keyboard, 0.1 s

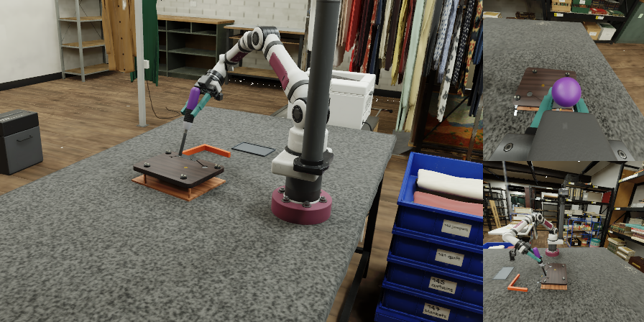R -157 387 1455, -47 59 -66, -82 -2 57, 32. Camera 587, 2 36 93, 100 -4 0

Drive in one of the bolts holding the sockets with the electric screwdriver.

> a3 r1 s3 i1 l1 x32
